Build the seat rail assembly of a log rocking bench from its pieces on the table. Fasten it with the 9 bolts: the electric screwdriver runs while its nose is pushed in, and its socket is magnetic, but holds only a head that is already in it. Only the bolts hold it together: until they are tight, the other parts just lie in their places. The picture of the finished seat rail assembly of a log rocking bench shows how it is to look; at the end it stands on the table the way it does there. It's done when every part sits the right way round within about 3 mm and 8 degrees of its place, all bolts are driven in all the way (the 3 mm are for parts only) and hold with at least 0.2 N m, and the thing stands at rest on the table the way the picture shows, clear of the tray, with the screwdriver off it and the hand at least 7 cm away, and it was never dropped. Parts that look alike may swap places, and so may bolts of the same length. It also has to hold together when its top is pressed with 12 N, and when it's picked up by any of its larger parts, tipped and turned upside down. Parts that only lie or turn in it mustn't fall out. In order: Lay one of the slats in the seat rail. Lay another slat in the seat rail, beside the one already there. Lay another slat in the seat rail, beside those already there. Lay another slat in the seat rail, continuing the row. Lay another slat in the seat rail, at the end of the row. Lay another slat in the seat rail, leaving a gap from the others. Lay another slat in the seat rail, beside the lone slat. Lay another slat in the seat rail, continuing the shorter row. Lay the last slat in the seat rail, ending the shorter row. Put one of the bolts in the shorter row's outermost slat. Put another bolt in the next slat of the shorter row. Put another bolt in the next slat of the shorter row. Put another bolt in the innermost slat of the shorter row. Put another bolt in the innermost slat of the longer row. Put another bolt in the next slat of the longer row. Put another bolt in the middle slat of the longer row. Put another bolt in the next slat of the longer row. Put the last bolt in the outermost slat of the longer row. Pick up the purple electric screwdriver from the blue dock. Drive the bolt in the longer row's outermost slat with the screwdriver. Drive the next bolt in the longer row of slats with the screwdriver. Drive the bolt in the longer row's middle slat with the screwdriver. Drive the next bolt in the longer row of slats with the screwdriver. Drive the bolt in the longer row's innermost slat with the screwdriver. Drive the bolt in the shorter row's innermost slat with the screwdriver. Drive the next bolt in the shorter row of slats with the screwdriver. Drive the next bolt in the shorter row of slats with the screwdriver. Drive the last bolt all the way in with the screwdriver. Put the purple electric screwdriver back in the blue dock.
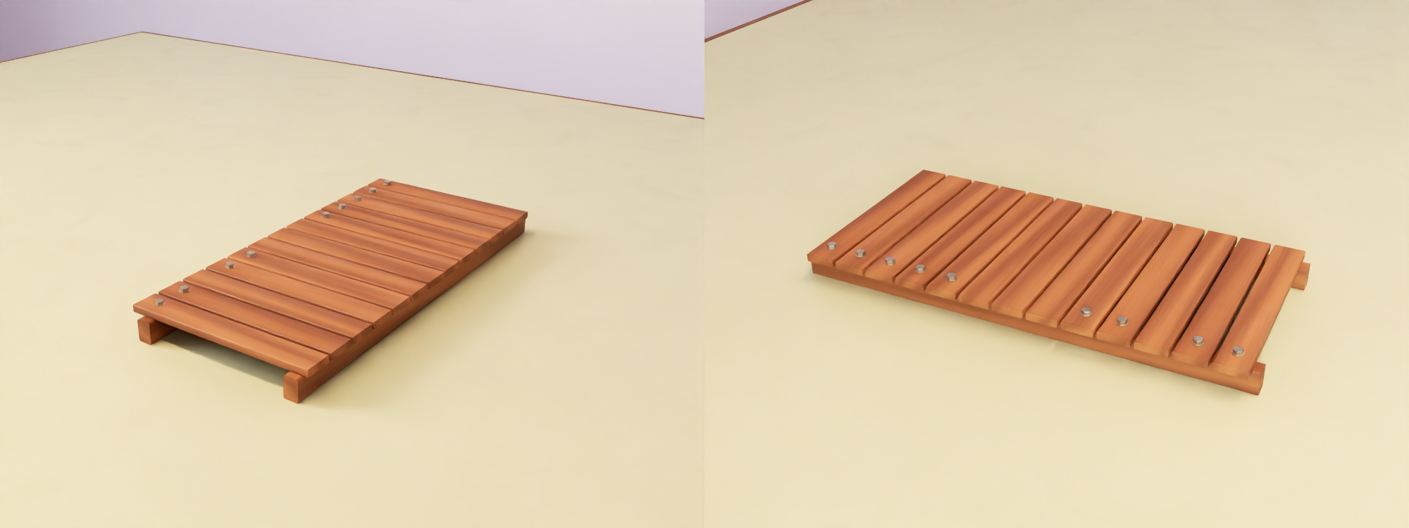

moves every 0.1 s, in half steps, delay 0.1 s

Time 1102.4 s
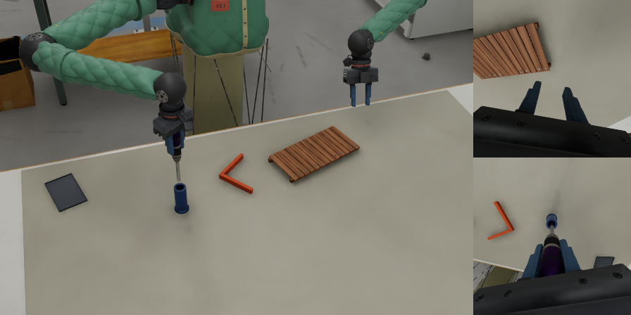C542 R456772562500600500431500428029e349729630 L611797649506591459599500514040e685728769

R500546503
R499548501
R500552503500500500500
R499554504
R499554501
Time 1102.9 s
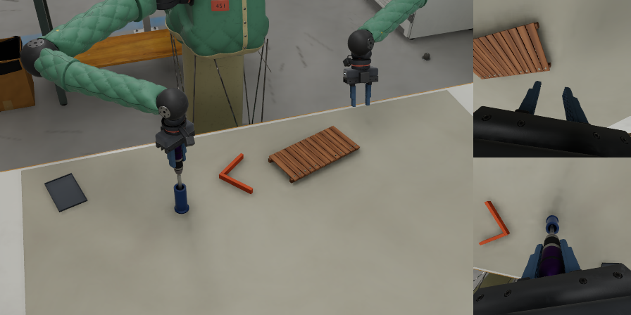C542 R457786563500600500431500428029e349734630 L611797649506591459599500514040e685728769

R497554500
R499546501
R500540503e511512494
R500528503 Le500502489
R499516501
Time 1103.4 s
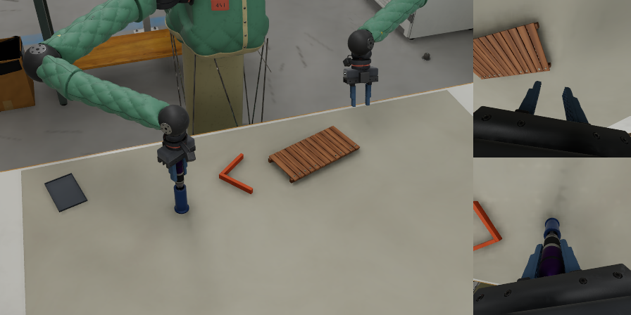C542 R457800563500600500431500428029e349739631 L611797649506591459599500514040e685728769

R497510503
R499504501
R499504501
hold
hold
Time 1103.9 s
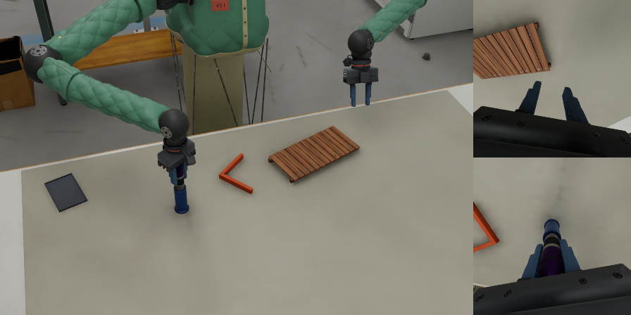C542 R457803562500600500431500428029e349740631 L611797649506591459599500514040e685728769

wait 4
R499498504501500501527
R499500504
hold
hold
hold
R499482501
